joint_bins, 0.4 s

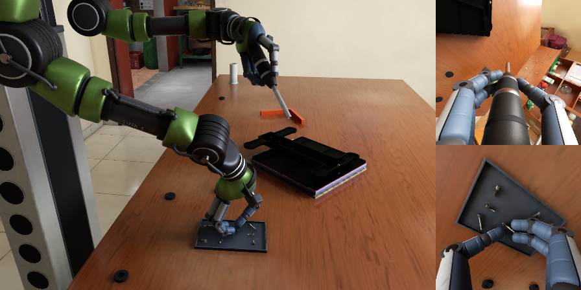R joints -13 -6 73 29 -39 130, 411 -118 7, -5 -5 -100, -72 -69 7, 10, tips 0 -14 129, 12 13 131, -12 13 131. L joints 10 -22 114 85 -53 102, 463 106 292, 48 -56 -67, 56 -40 73, 20, tips 0 19 145, 12 -18 146, -12 -19 146. Torso joints 798. Base. Camera 504 -751 511, -17 89 -42, 98 18 -2

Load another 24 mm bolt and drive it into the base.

128 129 125 129 129 127 20 128 128 128 128 128 128 128 128 128 128 128 128 128 128 128 11 128 128 128 128 128 128 128 128 128 128 128 128 128
